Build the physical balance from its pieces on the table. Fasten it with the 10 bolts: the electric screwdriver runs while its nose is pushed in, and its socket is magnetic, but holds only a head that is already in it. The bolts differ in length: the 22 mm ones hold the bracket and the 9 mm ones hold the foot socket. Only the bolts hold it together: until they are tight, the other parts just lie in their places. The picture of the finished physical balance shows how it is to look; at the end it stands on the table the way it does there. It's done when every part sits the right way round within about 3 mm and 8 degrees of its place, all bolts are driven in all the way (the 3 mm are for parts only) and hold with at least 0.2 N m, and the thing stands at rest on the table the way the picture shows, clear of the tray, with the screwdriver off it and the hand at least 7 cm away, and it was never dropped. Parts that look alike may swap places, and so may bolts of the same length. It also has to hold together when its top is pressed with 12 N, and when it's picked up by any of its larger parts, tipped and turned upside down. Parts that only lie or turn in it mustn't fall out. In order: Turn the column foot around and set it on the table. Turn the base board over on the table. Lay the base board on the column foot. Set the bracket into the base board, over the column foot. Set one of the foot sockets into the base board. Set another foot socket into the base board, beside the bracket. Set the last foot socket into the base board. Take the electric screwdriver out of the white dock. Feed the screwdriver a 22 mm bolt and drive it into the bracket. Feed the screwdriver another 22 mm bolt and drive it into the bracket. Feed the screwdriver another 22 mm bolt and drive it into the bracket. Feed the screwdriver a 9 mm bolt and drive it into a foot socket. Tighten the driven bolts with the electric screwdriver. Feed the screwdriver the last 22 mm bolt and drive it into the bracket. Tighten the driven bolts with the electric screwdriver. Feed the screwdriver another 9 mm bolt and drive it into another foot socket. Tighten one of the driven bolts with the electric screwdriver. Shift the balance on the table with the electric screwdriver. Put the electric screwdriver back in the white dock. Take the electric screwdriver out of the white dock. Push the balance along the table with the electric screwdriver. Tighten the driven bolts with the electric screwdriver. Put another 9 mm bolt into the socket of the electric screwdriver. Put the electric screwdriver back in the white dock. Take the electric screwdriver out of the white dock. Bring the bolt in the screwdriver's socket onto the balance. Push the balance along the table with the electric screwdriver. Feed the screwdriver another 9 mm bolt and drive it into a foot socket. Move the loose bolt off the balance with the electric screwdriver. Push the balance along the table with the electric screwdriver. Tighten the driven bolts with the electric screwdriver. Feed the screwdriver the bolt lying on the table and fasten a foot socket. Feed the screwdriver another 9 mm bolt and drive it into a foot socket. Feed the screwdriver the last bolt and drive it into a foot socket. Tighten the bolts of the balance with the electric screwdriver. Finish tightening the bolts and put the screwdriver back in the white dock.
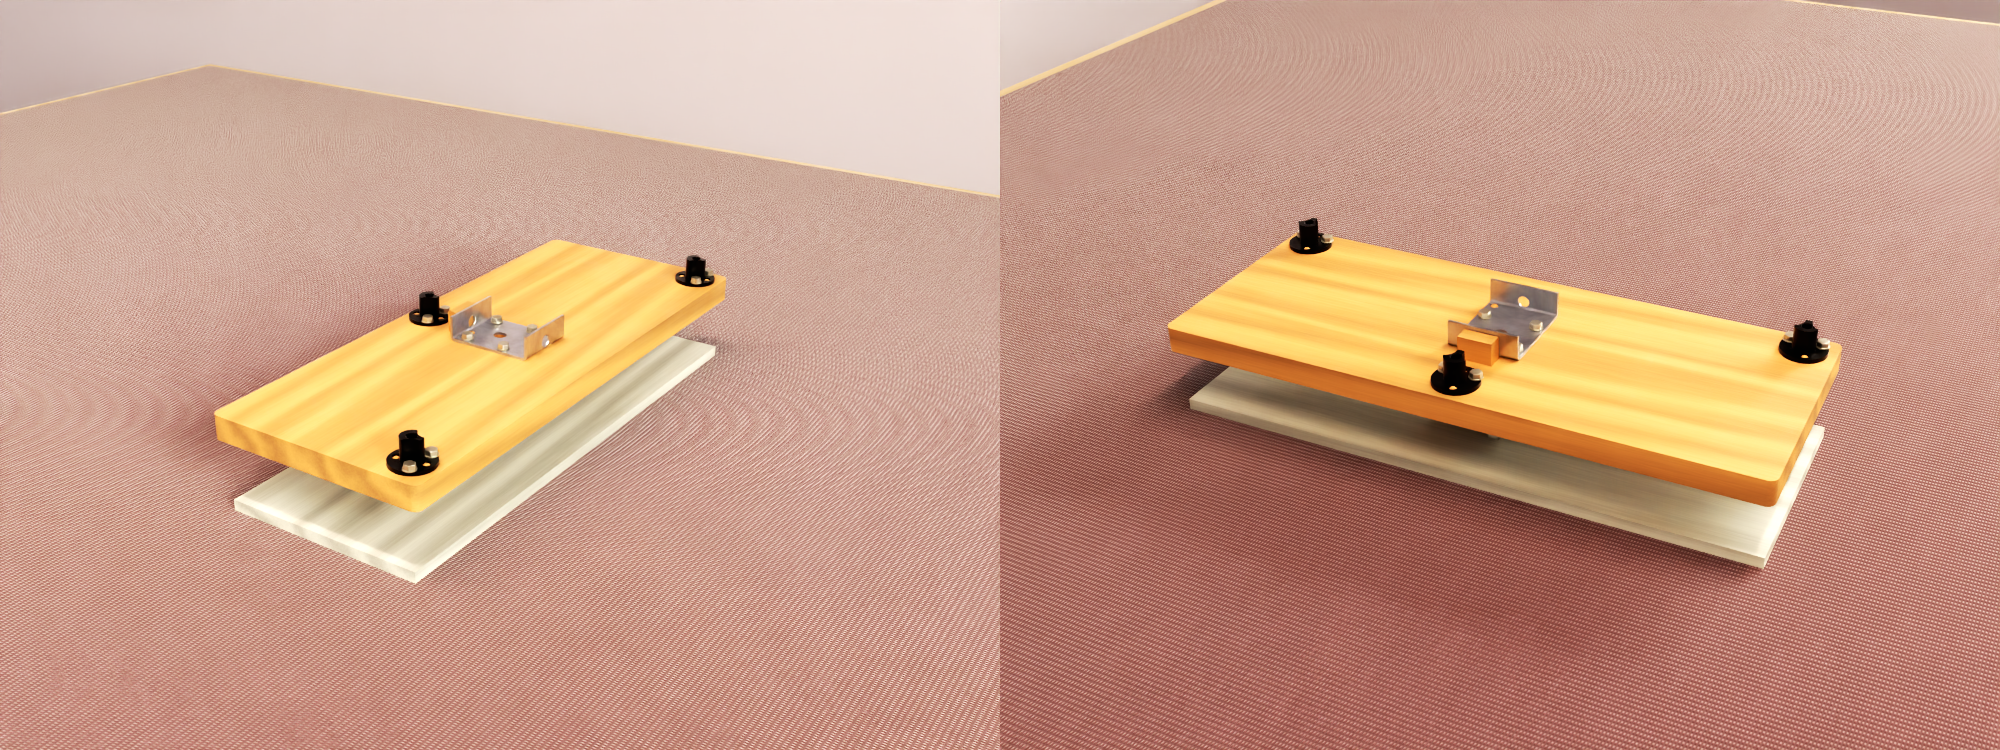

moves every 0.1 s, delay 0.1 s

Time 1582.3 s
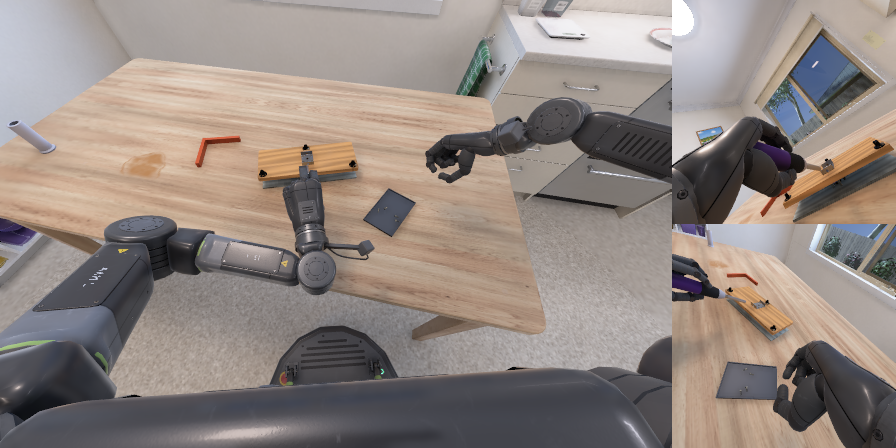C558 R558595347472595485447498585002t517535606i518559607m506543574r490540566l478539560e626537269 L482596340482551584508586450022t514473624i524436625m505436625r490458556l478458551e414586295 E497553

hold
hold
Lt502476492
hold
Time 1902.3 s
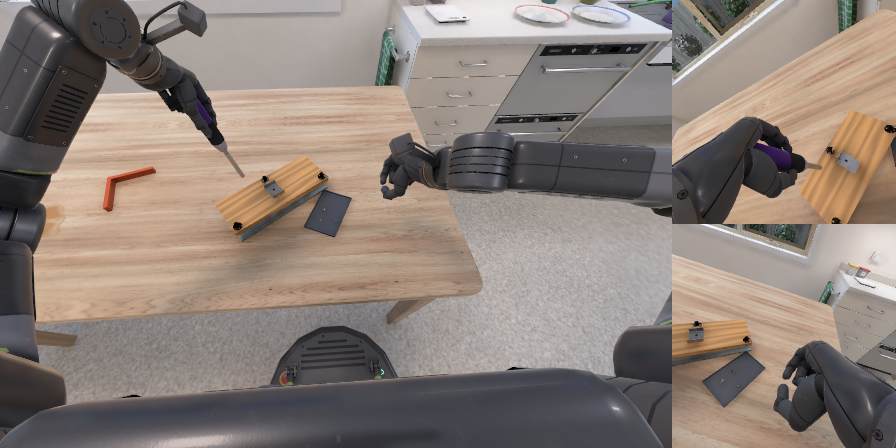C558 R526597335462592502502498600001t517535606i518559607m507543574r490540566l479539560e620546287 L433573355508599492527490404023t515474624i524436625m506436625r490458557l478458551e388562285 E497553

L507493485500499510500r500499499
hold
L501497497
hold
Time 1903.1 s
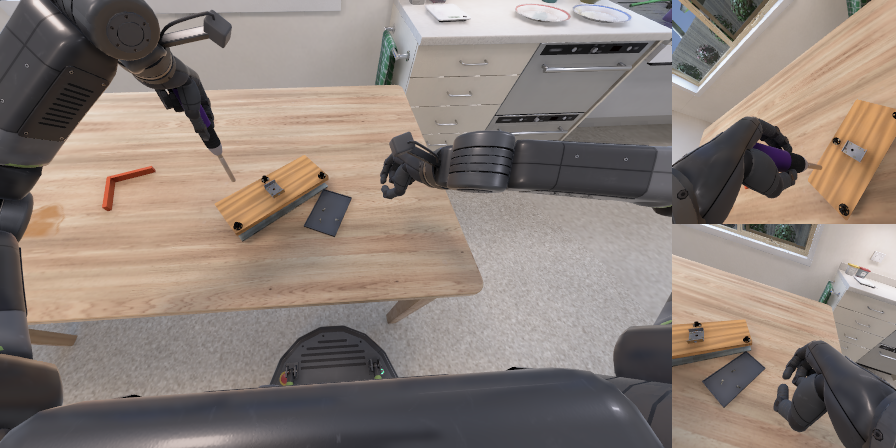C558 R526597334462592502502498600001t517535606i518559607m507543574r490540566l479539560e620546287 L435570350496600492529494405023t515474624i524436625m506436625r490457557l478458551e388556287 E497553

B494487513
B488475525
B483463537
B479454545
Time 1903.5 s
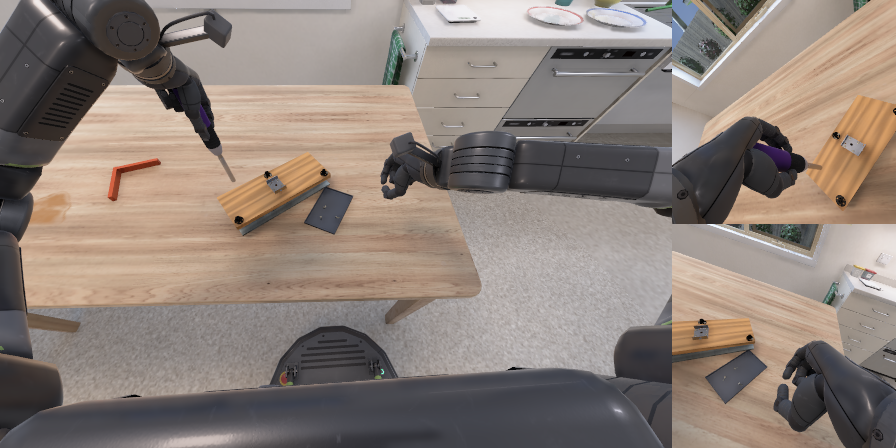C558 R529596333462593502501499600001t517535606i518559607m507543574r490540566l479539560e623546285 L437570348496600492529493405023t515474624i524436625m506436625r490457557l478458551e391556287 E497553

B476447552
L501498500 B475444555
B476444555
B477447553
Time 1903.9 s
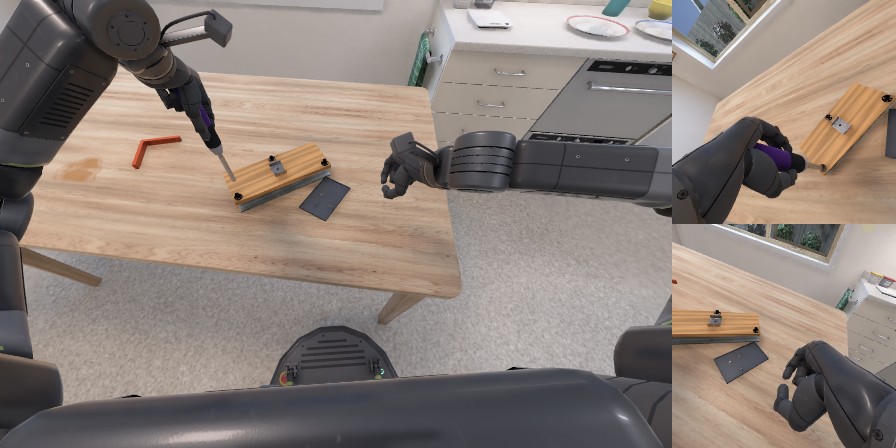C558 R527592330462592502500498600001t517535606i518559607m507543574r490540566l479539560e620542283 L435566343496600492531494405023t515474624i524436625m506436625r490457557l478458551e388552283 E497553

B480455546
B483463537
B488474526
B493486514
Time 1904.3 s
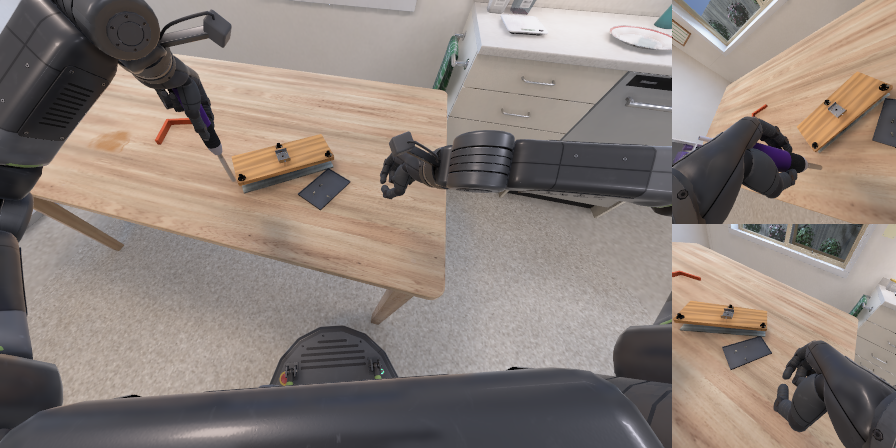C558 R526597334462592502502498600001t517535606i518559607m507543574r490540566l479539560e619547286 L435570350495600492529494404023t515474624i524436625m506436625r490457557l478458551e387557289 E497553

hold
hold
hold
hold
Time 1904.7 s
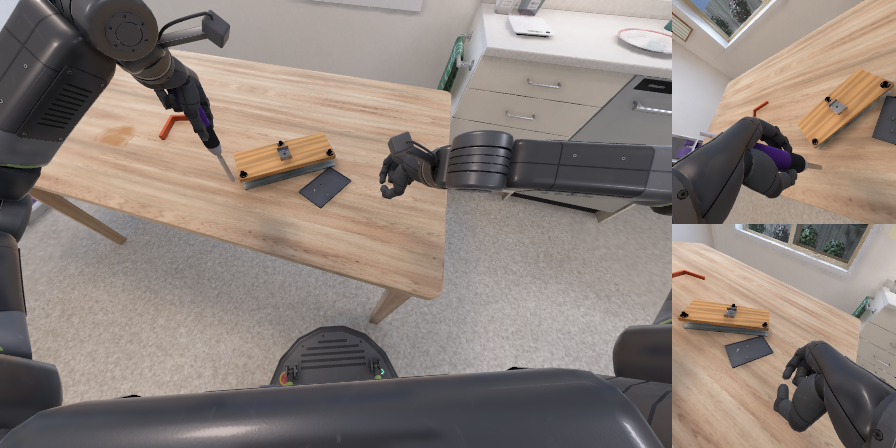C556 R525597336462592503503498600001t517535606i518559607m507543574r490540566l479539560e619547287 L434571352496600492528493404023t515474624i524436625m506436625r490457557l478458551e387557289 E497553

hold
hold
hold
hold
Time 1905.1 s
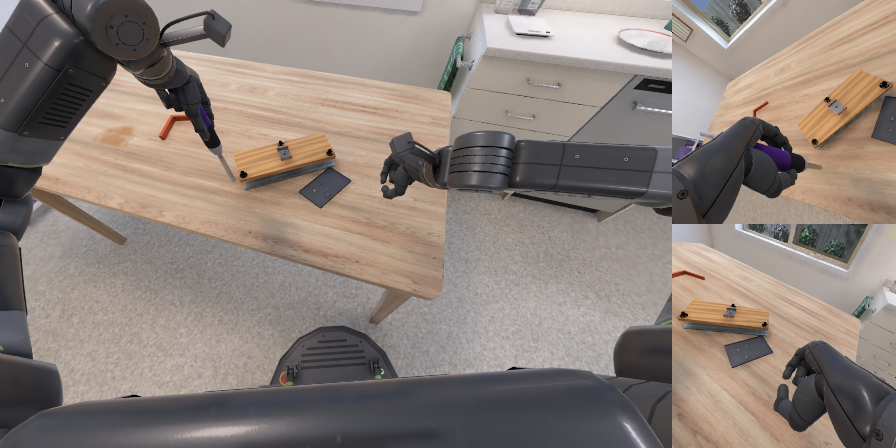C556 R526597335462592503503498600001t517535606i518559607m507543574r490540566l479539560e619547287 L435571351496600492528494404023t515474624i524436625m506436625r490457557l478458551e387557289 E497553

hold
hold
hold
hold
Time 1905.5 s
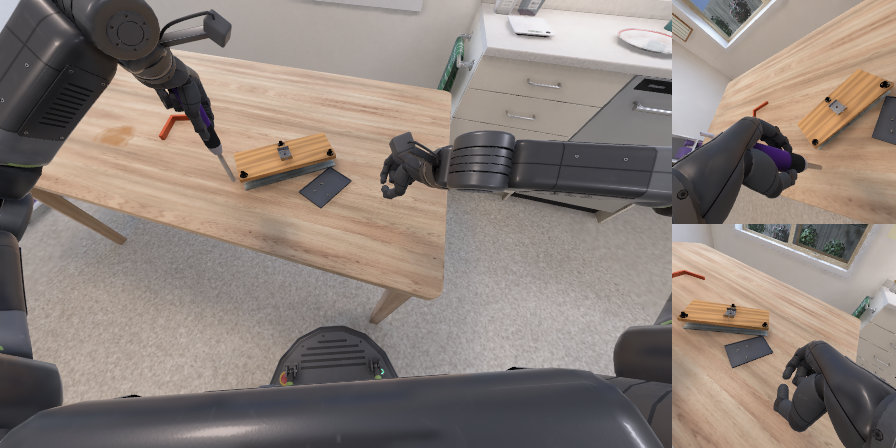C557 R526597335462592503503498600001t517535606i518559607m507543574r490540566l479539560e620547287 L435571352496600492528493404023t515474624i524436625m506436625r490457557l478458551e388557289 E497553

hold
hold
hold
hold
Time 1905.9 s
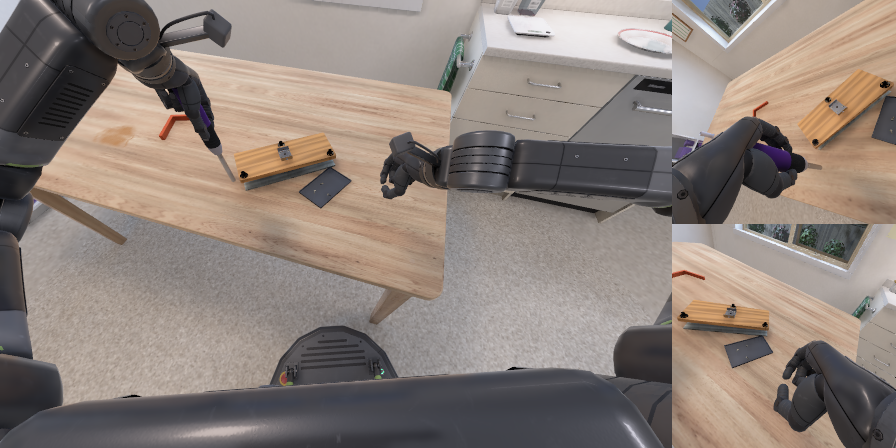C556 R526597335462592503503498600001t517535606i518559607m507543574r490540566l479539560e620547287 L435571352496600492528493404023t515474624i524436625m506436625r490457557l478458551e387557289 E497553

hold
hold
hold
hold
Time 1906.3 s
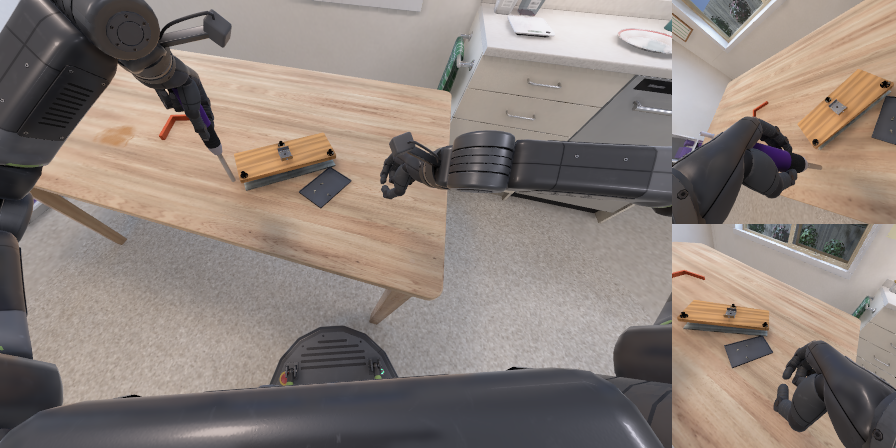C556 R526597335462592503503498600001t517535606i518559607m507543574r490540566l479539560e620547287 L435571352496600492528493404023t515474624i524436625m506436625r490457557l478458551e387557289 E497553

hold
hold
hold
hold
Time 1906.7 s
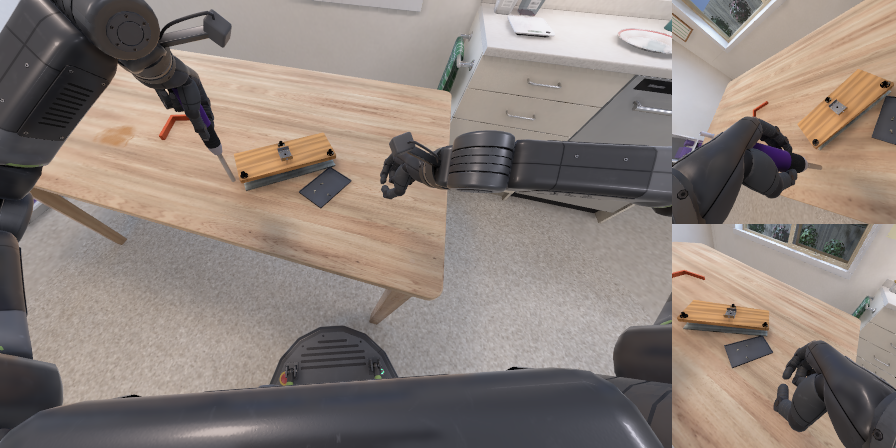C556 R526597335462592503503498600001t517535606i518559607m507543574r490540566l479539560e620547287 L435571352496600492528493404023t515474624i524436625m506436625r490457557l478458551e387557289 E497553

hold
hold
hold
hold
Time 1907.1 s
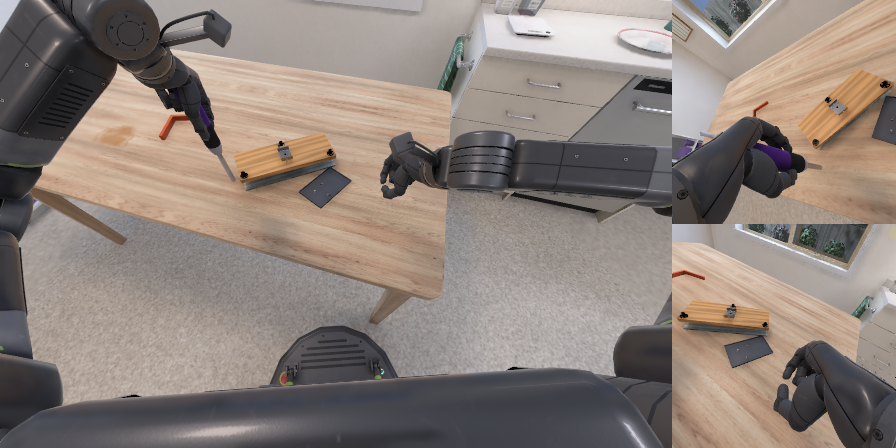C556 R526597335462592503503498600001t517535606i518559607m507543574r490540566l479539560e620547287 L435571352496600492528493404023t515474624i524436625m506436625r490457557l478458551e387557289 E497553

hold
hold
hold
hold
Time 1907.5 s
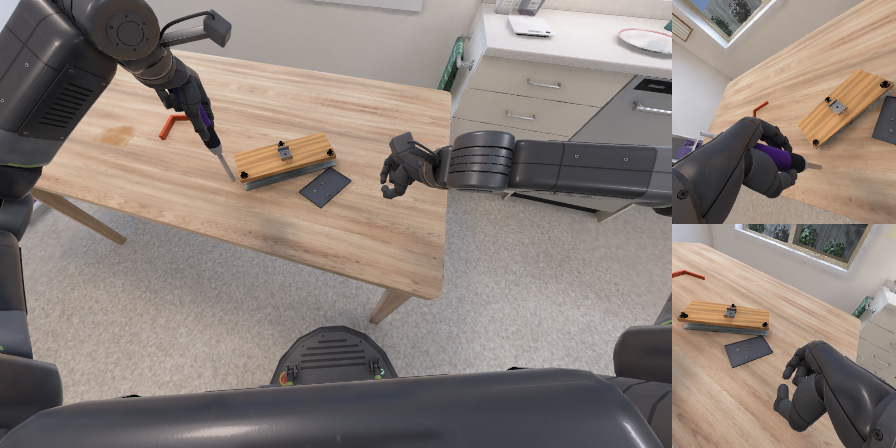C556 R526597335462592503503498600001t517535606i518559607m507543574r490540566l479539560e620547287 L435571352496600492528493404023t515474624i524436625m506436625r490457557l478458551e387557289 E497553

hold
hold
hold
hold
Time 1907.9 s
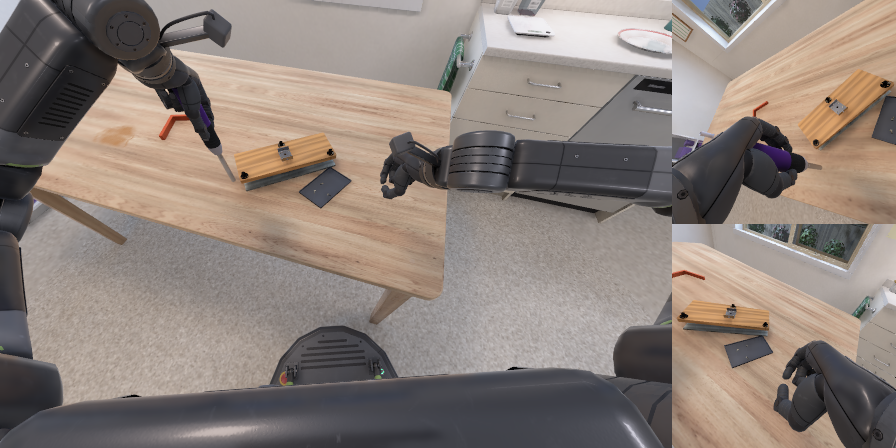C556 R526597335462592503503498600001t517535606i518559607m507543574r490540566l479539560e620547287 L435571352496600492528493404023t515474624i524436625m506436625r490457557l478458551e387557289 E497553

hold
hold
Lt502477492
hold
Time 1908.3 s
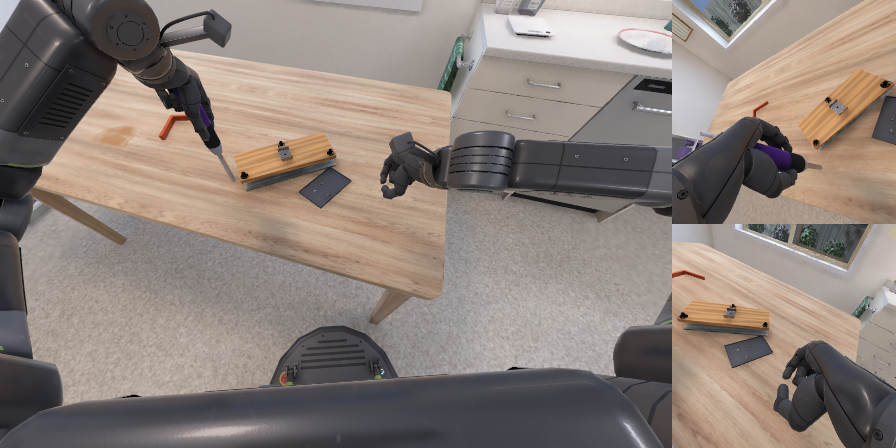C556 R526597335462592503503498600001t517535606i518559607m507543574r490540566l479539560e620547287 L435571352496600492528493404023t515474624i524436625m506436625r490457557l478458551e387557289 E497553

hold
hold
hold
hold
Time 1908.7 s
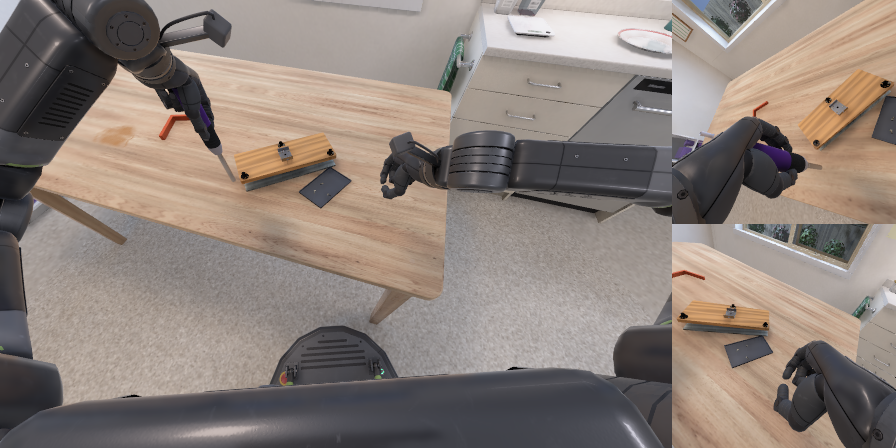C556 R526597335462592503503498600001t517535606i518559607m507543574r490540566l479539560e620547287 L435571352496600492528493404023t516474624i524436625m506436625r490457557l478458551e387557289 E497553

hold
Lm500511495
L501498499501500500500
L502498500503502500500e497498497
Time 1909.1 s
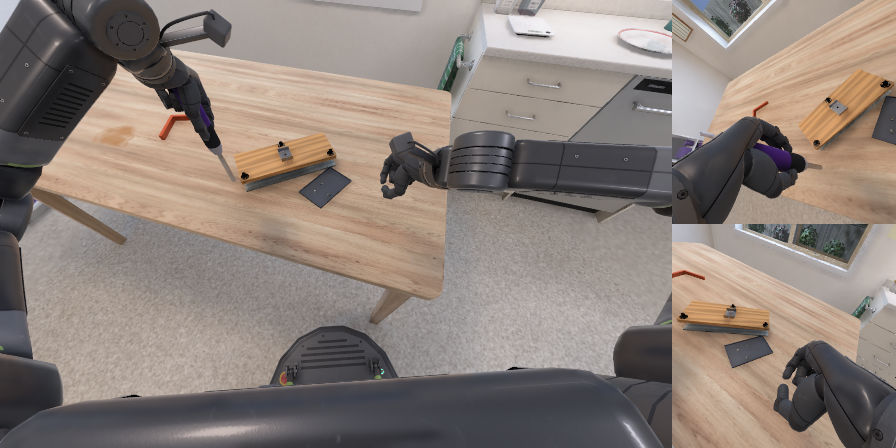C556 R526597335462592503503498600001t517535606i518559607m507543574r490540566l479539560e620547287 L435571352496600492528494404023t516474624i524436625m507436625r490457557l478458551e387557289 E497553

L504500501507504500500
L506501502511505501500
L508503503516507501500
L510505505520510501500
